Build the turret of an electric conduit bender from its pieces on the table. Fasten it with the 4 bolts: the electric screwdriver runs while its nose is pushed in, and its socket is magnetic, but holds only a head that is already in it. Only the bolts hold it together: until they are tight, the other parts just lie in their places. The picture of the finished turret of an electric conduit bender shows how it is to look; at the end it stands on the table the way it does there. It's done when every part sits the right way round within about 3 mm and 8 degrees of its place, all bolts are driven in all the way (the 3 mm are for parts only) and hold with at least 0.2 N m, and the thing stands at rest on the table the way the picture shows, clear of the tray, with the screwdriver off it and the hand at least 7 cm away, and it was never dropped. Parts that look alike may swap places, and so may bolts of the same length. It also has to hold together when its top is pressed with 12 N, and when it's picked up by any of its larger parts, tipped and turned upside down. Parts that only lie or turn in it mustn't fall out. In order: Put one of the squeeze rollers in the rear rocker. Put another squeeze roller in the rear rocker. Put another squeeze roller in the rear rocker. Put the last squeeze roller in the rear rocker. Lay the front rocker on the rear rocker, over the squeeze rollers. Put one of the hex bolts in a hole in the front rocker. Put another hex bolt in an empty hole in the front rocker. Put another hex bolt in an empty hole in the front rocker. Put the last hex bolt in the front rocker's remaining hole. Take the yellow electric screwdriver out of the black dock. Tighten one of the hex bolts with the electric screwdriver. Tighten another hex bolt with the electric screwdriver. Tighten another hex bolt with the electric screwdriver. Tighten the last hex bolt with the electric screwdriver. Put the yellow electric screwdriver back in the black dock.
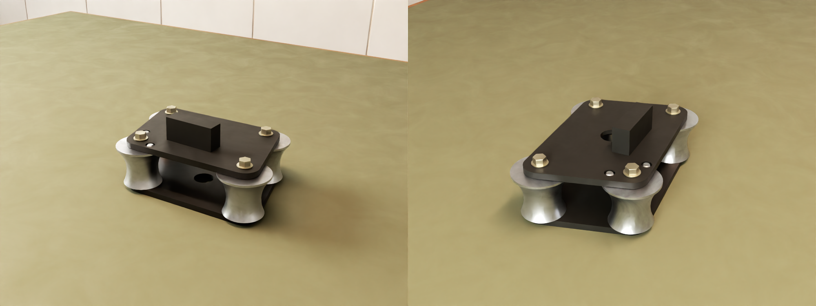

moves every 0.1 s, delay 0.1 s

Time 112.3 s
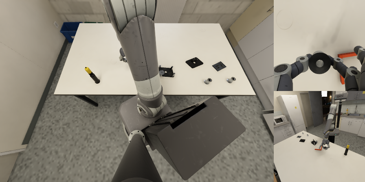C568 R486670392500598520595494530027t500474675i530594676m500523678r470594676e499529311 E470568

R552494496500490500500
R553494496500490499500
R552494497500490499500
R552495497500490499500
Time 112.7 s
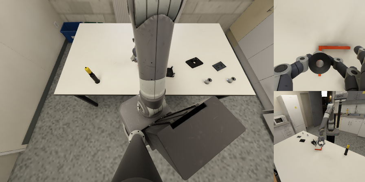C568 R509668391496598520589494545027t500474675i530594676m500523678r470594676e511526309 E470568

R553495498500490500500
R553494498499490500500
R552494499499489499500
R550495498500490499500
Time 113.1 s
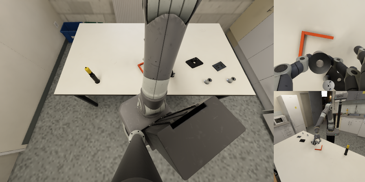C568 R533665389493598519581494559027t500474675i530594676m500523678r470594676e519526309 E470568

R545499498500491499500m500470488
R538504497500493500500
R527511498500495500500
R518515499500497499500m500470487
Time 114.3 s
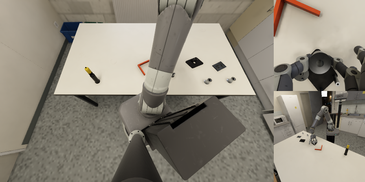C568 R558677388491598517569494572027t500474675i530594676m500523678r470594676e529532324 E470568

hold
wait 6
R499501499502500499500
R499502497503500498500
R499503497
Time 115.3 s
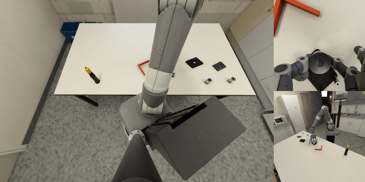C568 R558678388491598519569493572027t500474675i530594676m500523678r470594676e529532323 E470568

R499504499
R500505500
R500504500
R500504500
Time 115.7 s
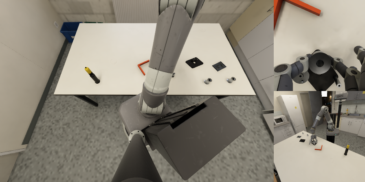C568 R558680387492598520569491572027t500474675i530594676m500523678r470594676e530532324 E470568

R500504500
R500504500
R500504500
R500505500
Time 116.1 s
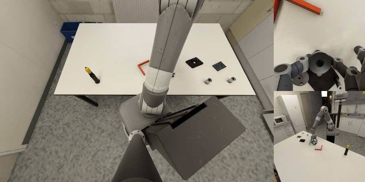C568 R558682387492598520569491572027t500474675i530594676m500523678r470594676e530533325 E470568

R500505500
R500504500
R500504500
R500504500
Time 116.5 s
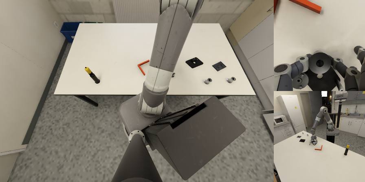C568 R558684387492598520569491572027t500473675i530594676m500523678r470594676e531534327 E470568

R500504500
R500505500
R500505500
R500504500t500519493
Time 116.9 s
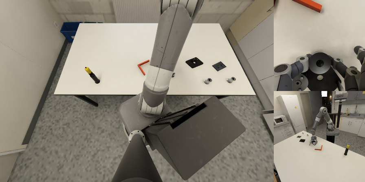C568 R558687387492598520569491572027t500474675i530594676m500523678r470594676e532535329 E470568

R500504500
R500504500
R500504500
R500499500
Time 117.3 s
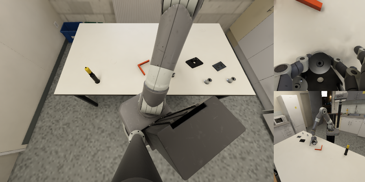C568 R558689387492598520569491572026t500473675i530594676m500523678r470594676e533536330 E470568

hold
hold
hold
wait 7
R499500500500500498500
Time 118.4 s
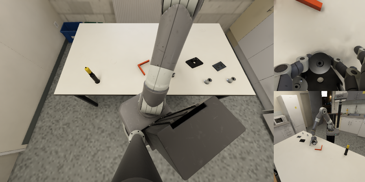C568 R558689387492598520569491572026t500474675i530594676m500523678r470594676e533536330 E470568

R498500500499500496500
R498501500501500497500
R499501499504500500500
R501501498505500503500
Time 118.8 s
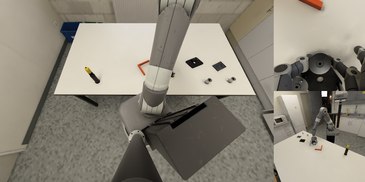C568 R558689387496598520569488572026t500474675i530594676m500523678r470594676e531535330 E470568

R502502498502500506500
R502502500499500506500
R502502502495500504500
R501503502493500501500
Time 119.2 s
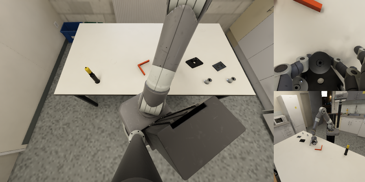C568 R558689387489597523569490571026t500474675i530594676m500523678r470594676e537535329 E470568

R499502503494500497500
R498501502498500494500m500471488
R497502501502500493500
R499502499503500497500
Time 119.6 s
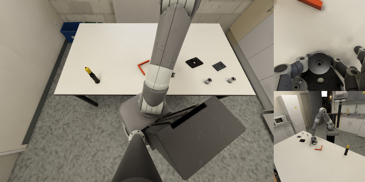C568 R558689388493598517569493572026t500473675i530594676m500523678r470594676e532537332 E470568

R501502499502500502500
R502502500501500504500
hold
hold
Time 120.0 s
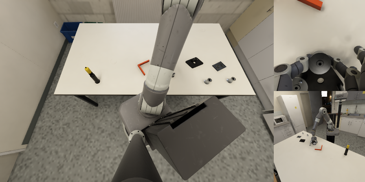C568 R558689387492598520569491571026t500474675i530594676m500523678r470594676e534536331 E470568

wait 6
Rt500510497m500485495
Rt500499500m500499500
Rt500498500m500501500
Rt500497500m500502500
R500502500m500502500
hold
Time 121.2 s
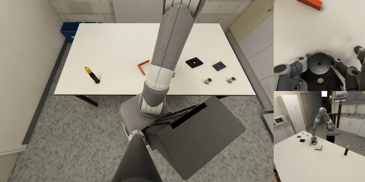C568 R558690387492598520569491571031t500471675i530594676m500526678r470594676e534536331 E470568

Rt500492500i500510495m500510500r500510495
R500498500t500488501i500517491m500512500r500517491
R500497500t500490501i500517491r500517491
Rt500495501i500516489r500516490
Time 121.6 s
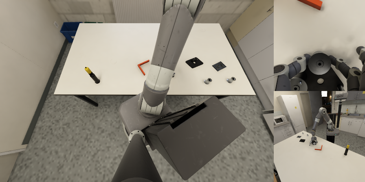C568 R558690387492598520569491571045t500465675i530603672m500533678r470602672e534536331 E470568

Rt500498500i500514490r500514490
Ri500511491r500511491
Ri500507494r500507494
hold
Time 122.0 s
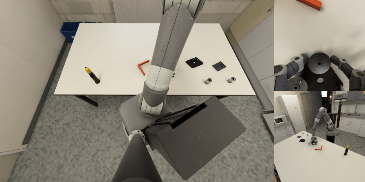C568 R558689387492598520569491571055t500460676i530623659m500538678r470621660e534536330 E470568

Ri500505496r500502498
Ri500505496
hold
hold
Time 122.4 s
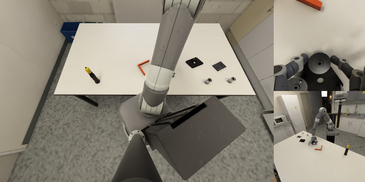C568 R558689387492598520569491571056t500459676i530622659m500538678r470624657e534536330 E470568

hold
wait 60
R500499500
R500491500
R501481500500501500500
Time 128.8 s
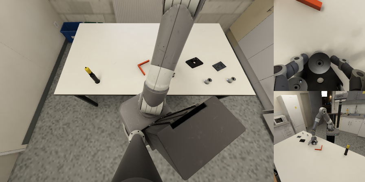C568 R558689387492598520569491571056t500459676i530625657m500538678r470624657e534536330 E470568

R508469499499506499500
R516463498497512497500
R527471498495520496500
R535484498493527495500t500497500m500503500
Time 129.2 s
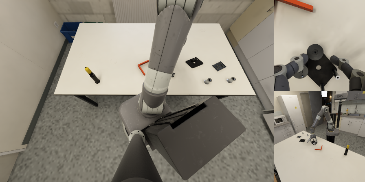C568 R563675387497598519578490562056t500459676i530625657m500538678r470624657e528531323 E470568

R540493498491531496500
R541497497491531496500
R541497498491530497500
R541496499491530498500
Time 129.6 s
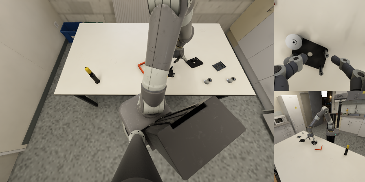C568 R581672385508600505597491522061t500457676i530625657m500541678r470624657e524534329 E470568

R542497498491530499500
R541498496491530500500
R540498495491530501500
R539497494491530502500
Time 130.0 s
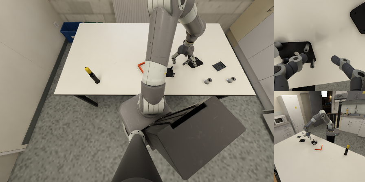C568 R599670383506599487597491476061t500457676i530625657m500541678r470624657e526545344 E470568

R538497492492529503500
R537497491493529505500
R537497489493530506500
R537498487494530506500
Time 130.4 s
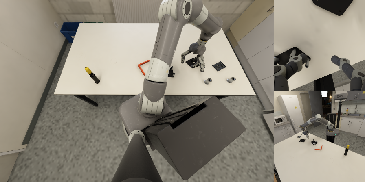C568 R616669378491596475576491436061t500457676i530625657m500541678r470624657e540559355 E470568

R535498486495529507500
R534497485496530508500
R533498483497530508500
R531498481498529509500
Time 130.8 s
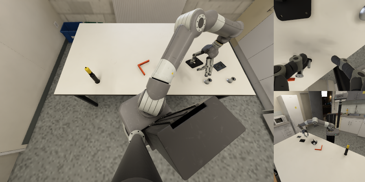C568 R630667372469592477540490409061t500457676i530625657m500541678r470624657e561572356 E470568

R530497480499530509500
R529497479500530509500
R528498477501530509500
R527498476502530509500
